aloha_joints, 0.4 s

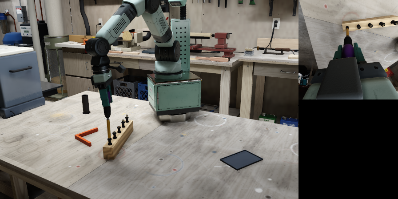R joints 33 39 -19 90 20 57 50, 378 -392 251, 3 9 -99, -94 35 0, 35. Camera 1541 -449 627, -93 19 -31, 21 98 -3
[0.583, 0.687, -0.325, 1.574, 0.352, 0.987, 0.876, 0.37]

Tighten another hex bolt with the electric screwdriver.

[0.587, 0.691, -0.321, 1.575, 0.357, 0.982, 0.872, 0.00]
